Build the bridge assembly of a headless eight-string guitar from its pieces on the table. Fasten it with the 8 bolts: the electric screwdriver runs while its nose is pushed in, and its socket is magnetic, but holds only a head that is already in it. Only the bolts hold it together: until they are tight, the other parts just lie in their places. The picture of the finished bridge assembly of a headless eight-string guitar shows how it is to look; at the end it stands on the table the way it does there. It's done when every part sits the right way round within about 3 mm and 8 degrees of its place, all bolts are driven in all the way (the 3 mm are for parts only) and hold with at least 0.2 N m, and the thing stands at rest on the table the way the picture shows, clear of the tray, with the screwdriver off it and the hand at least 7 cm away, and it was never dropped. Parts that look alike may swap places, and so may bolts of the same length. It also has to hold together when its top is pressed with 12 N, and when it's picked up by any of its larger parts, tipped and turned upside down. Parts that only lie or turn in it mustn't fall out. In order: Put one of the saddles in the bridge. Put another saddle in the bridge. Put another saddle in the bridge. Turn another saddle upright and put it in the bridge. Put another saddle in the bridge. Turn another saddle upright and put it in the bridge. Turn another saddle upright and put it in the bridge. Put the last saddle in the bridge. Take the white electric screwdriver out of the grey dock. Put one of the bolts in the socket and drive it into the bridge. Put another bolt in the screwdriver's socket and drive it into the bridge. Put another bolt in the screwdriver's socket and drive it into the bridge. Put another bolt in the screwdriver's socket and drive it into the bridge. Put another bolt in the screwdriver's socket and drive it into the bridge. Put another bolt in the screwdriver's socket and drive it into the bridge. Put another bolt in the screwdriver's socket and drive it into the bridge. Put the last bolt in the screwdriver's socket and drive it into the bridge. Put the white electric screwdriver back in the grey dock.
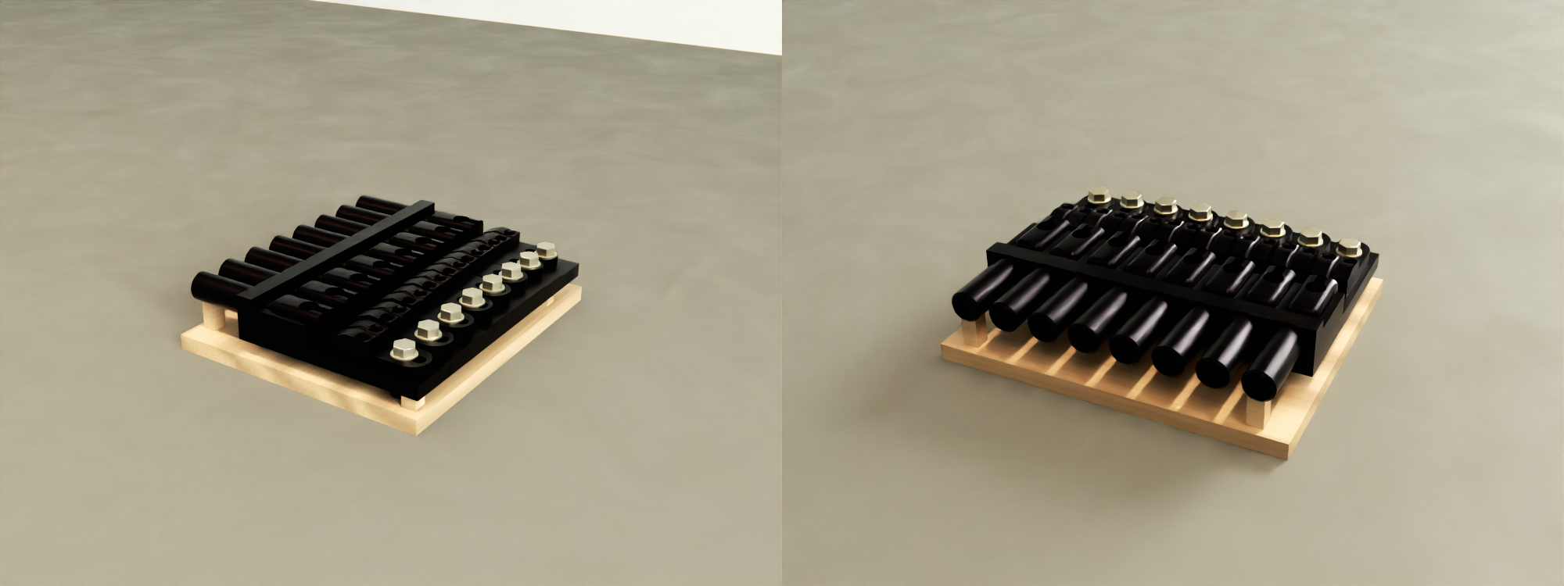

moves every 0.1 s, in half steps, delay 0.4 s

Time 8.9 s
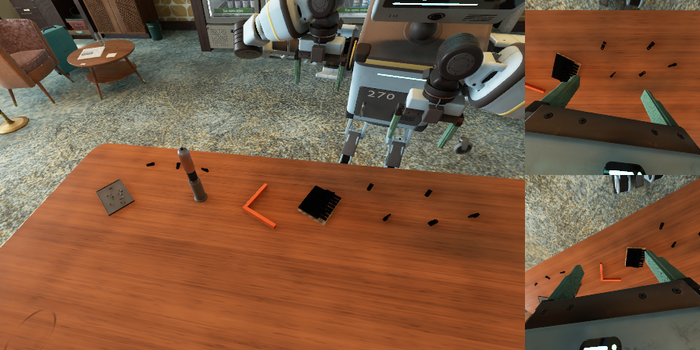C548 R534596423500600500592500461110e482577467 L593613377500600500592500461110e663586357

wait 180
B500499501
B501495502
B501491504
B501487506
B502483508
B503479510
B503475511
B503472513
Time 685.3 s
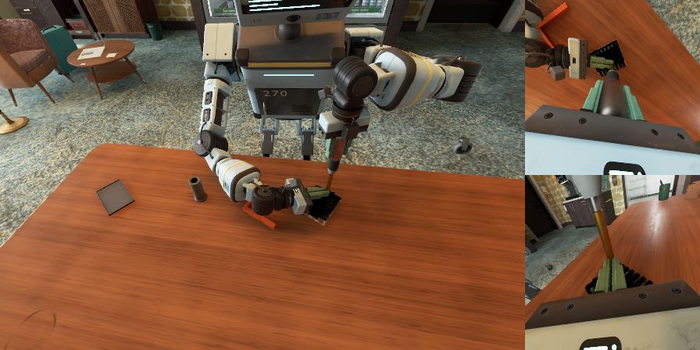C548 R543662374594520527528500404003e443648420 L543620374500600501598500521034e613583399

hold
hold
hold
hold
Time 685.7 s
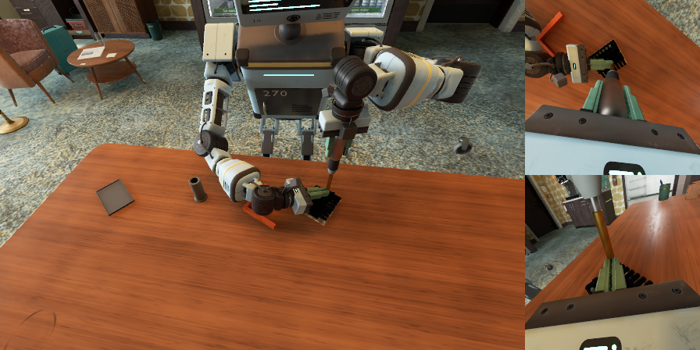C548 R543662374594520527528499404002e443648420 L542620374500600501599500511034e613584399

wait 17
L499496502
hold
hold
L500496500
hold
hold
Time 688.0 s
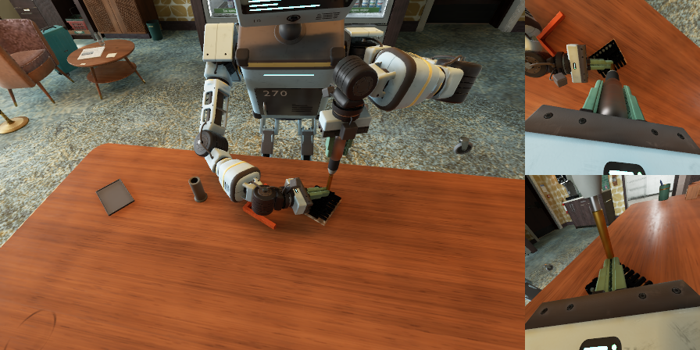C548 R543662374594520528528500404002e443648420 L542620374500600501599500511034e613583399

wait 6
R500502500500500500514
R500502500500500500509
hold
hold
hold
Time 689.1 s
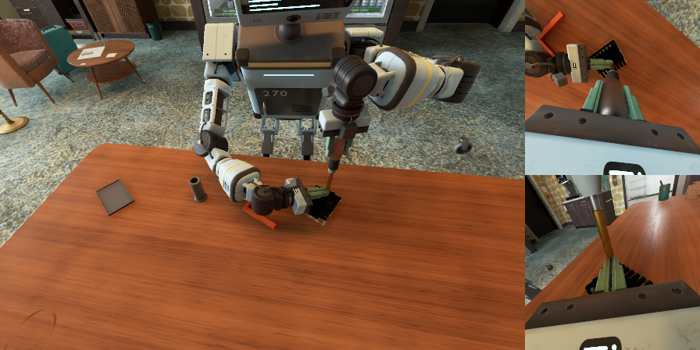C548 R543662374594520528528499404002e443648420 L542620374500600501599500511034e613583399

R491496500
R479494501501500503500
R462494501499510511500
R446492501498522521500 L499498502
R434490499498536532500 L497498510
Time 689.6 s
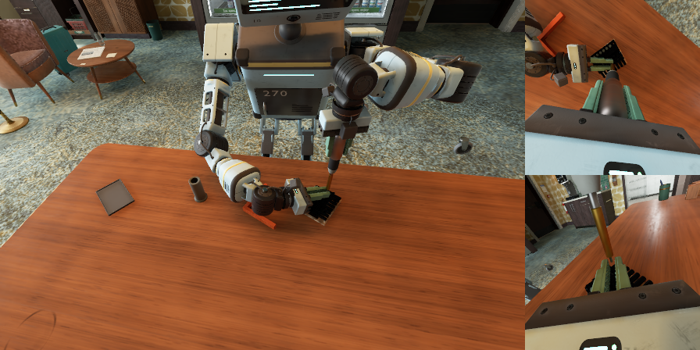C548 R543662374594520528528500404011e443648420 L542620374500600501599500511034e613583399

R430488502497544539500e379432510 L495500520
R432482507497540530500 L491506538
R435480511498526519500 L486512556
R450484511500512509500e447462517 L486524557
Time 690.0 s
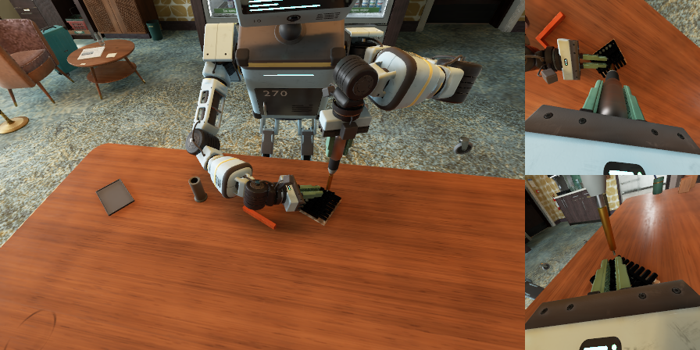C548 R533661374594531517517502401011e427644422 L542620374500600501599500511034e613583399

R467488508500504504500 L487534549500500500500
R484496506 L491536531e503510499
R495498502 L495532515
L497522505
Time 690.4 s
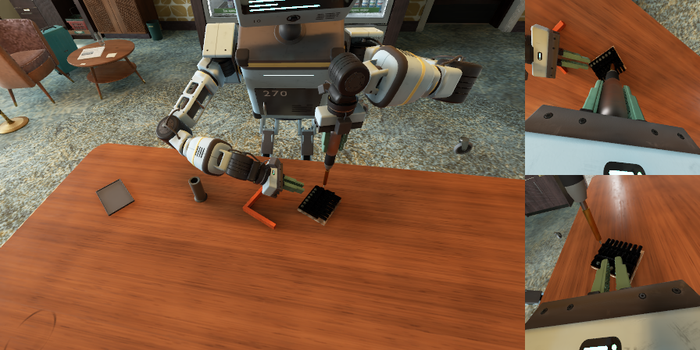C548 R521658375587548494493500400011e411634425 L540622382500600501599500511034e614584399

L499514502
L500510500
L500508500
hold
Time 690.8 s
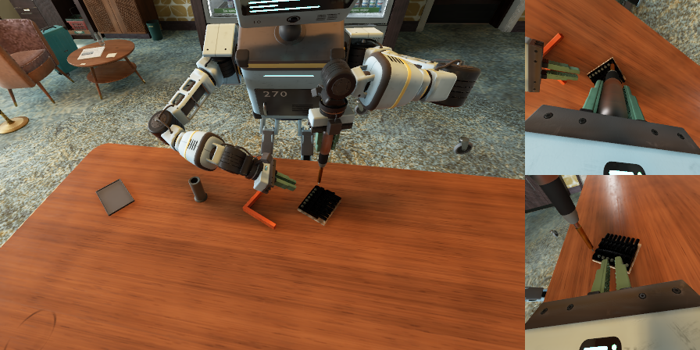C548 R516656376586550493491500400011e406631426 L538630389500600501599500511034e614587399

hold
hold
hold
hold
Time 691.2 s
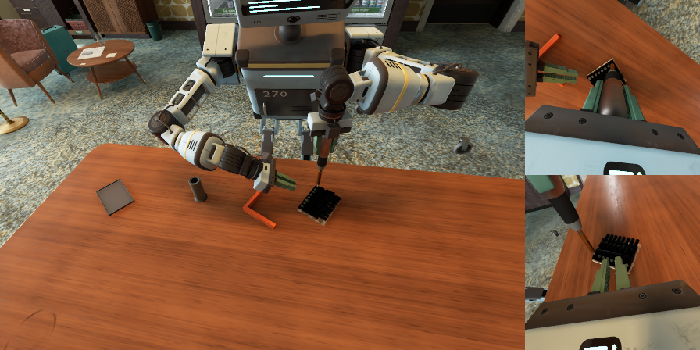C548 R516656376586550493491500400011e406631426 L538632389500600501599500511034e614588399

hold
hold
hold
hold
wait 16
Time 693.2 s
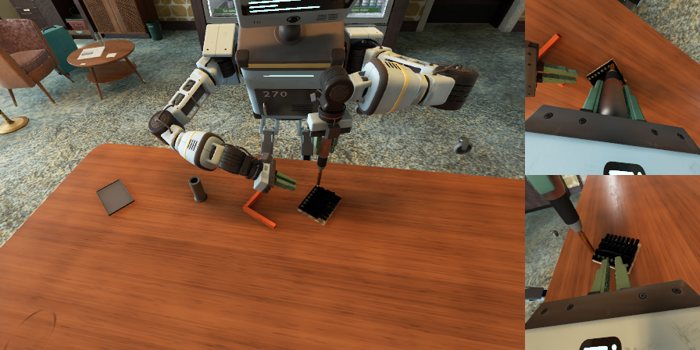C548 R516656376586550493491500400011e406631426 L538632389500600501599500511034e614588399

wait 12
L500500500
L498502499
L498502499
L500502500
hold
L500500500500498500500
L500500500500484500500
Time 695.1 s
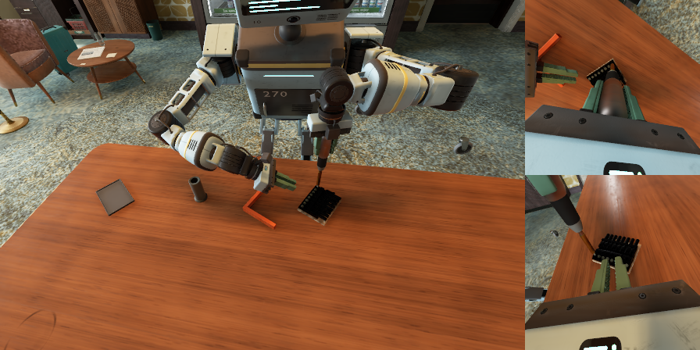C548 R516656376586550493491500400011e406631426 L538633389500600501599500511034e614588398

L499500502500470500500
L499500502500464500500
L499500502500464500500
L500500500500464500500
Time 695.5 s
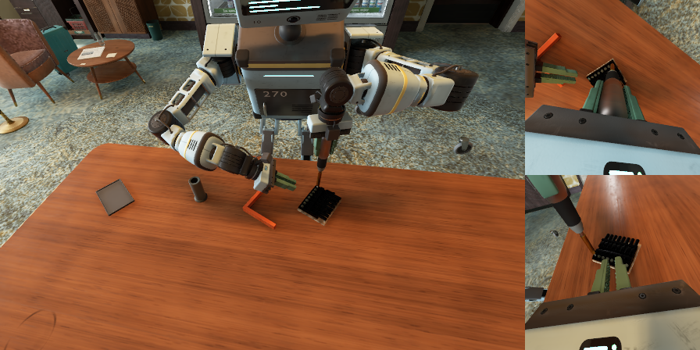C548 R516656376586550493491500400011e406631426 L538633389500600501599500516034e614589398

L499500497500462500500e503492504
Re501500503 L501500498500462500500
L502500501499464502500e504494502
R501494498 L502502501497464501500
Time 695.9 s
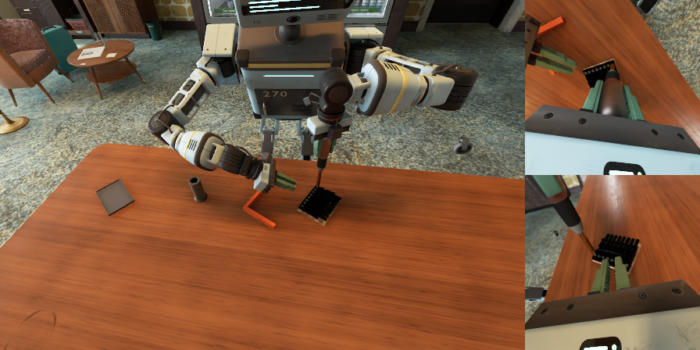C548 R516656376586550493491500400011e406631426 L538633389500600500591500542034e614588398

L502506501500464500500
L500500500501478498500
hold
hold
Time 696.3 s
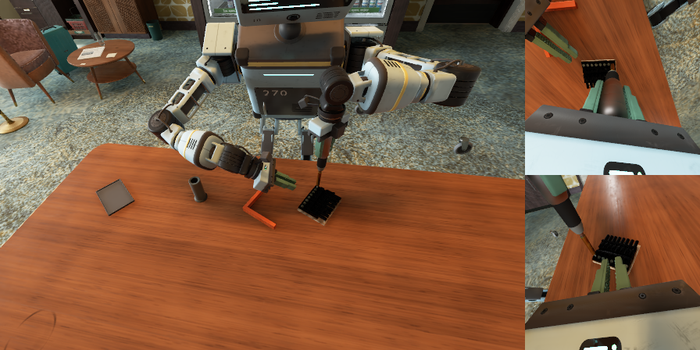C548 R516656376586550493491500400011e407630427 L538634389499600500576501565034e615586399

L500502500500500500500
hold
hold
hold
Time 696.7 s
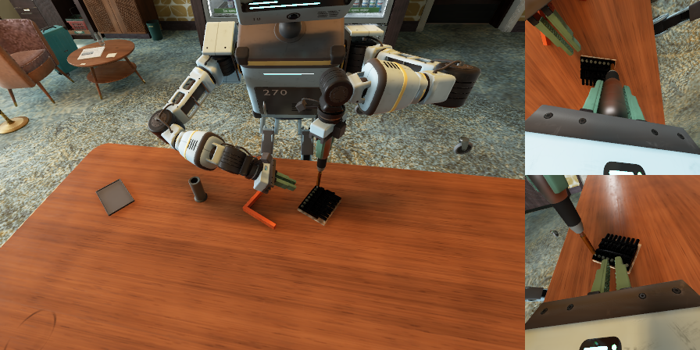C548 R516656377586550493491500400011e407630427 L538633389500600500569500572034e614586399

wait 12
L500500500
L500498500
L500496500
hold
L500498500
hold
L500500500500506500500
L500500500500520500500
L500500500500532500500
L501500498500538500500
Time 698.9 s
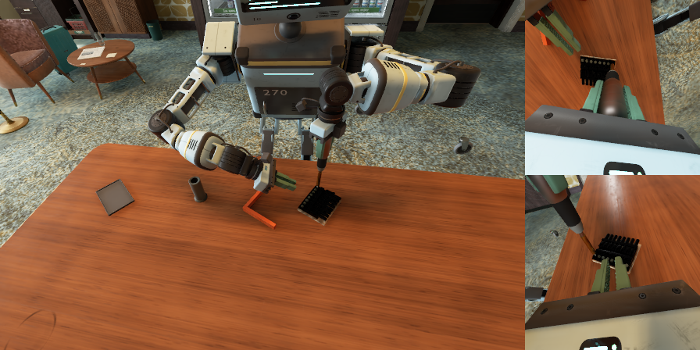C548 R516656376586550493491500400011e407630427 L538633389500600500569500573034e614586399

L502502501500538500500
L502502501500536500500
L501502503500536500500
L500502500500538500500e500500500
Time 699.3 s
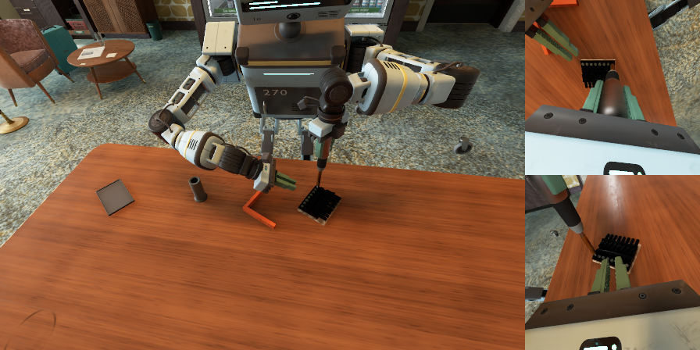C548 R516656377586550493491500400011e407630427 L538633389500600500582500557034e614587399

L498502499502538501500
L498504499502536501500
L500504500500532500500
L500504500500518500500
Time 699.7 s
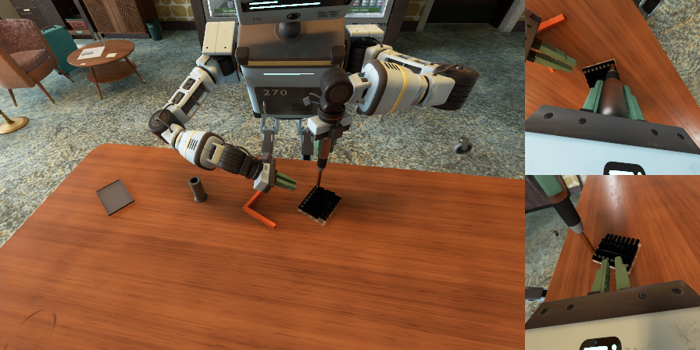C548 R516656377586550493491500400011e407630427 L538633389500600500593500536034e614588399

hold
hold
hold
hold
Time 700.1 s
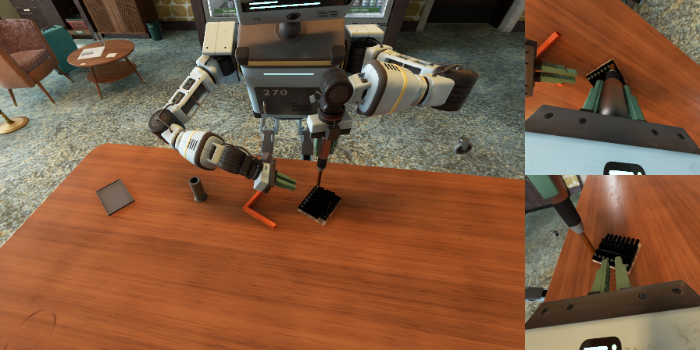C548 R516656377586550493491500400011e407630427 L538634389500600500599500511034e614589399

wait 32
L500500500
L499498502
L499496502
hold
L498498499
L498500499
L500500500500492500500
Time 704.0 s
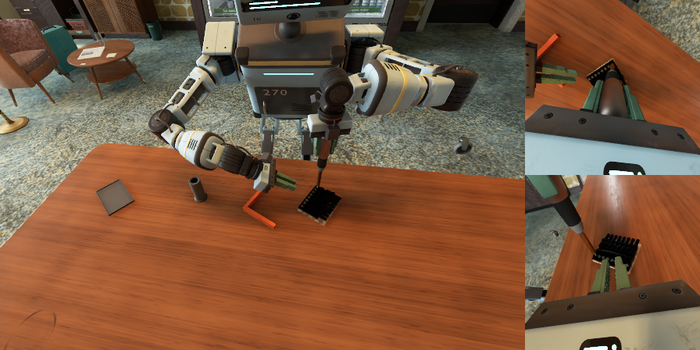C548 R516656376586550493491500400011e407630427 L538633389500600500599500511034e614589399

L502500501500478500500
L502500501500468500500
L500502500500464500500
L498502499500462500500e500492500
